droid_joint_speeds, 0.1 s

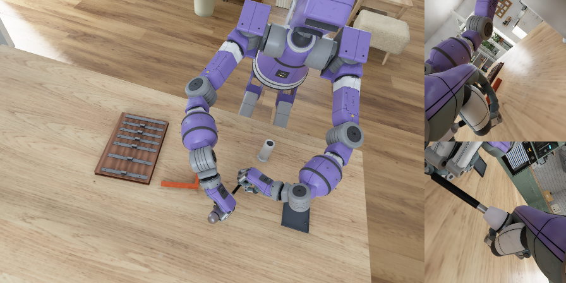R joints 102 23 -55 53 82 -57 -65, 731 -112 32, 36 -4 -93, 27 96 6, 0, tips 35 64 102, 20 38 68, 6 37 67, -9 33 62. L joints 103 13 -75 46 136 -72 -111, 587 -68 28, 7 -55 -83, 48 75 -46, 0, tips 18 -40 106, 20 -52 108, 6 -45 62, -10 -43 56. Torso joints 294. Base. Camera 1077 -156 902, -59 -5 -81, -26 96 13

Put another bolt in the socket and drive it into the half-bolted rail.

[0.00, 0.01, 0.00, 0.02, -0.01, 0.00, 0.01, 1.00, 0.000, 0.000, 0.000, 0.000, 0.000, 0.000, 0.000, 0.000, 0.000, 0.000, 0.000, 0.000, 0.32, 0.25, -0.46, 0.91, -0.60, 0.71, 1.07, 1.00, 0.000, 0.000, 0.000, 0.000, 0.000, 0.000, 0.000, 0.000, 0.000, 0.000, 0.000, 0.000, 0.000, 0.000, 0.000, 0.00]
